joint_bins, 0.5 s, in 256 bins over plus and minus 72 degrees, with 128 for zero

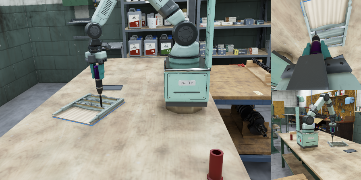R joints -1 34 15 114 -15 34 -43, 426 73 954, 0 0 -100, 94 -35 0, 34. Camera 81 1213 1284, 13 -93 -33, -99 -12 -5

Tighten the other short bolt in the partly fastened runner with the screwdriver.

128 128 128 128 128 128 128 0
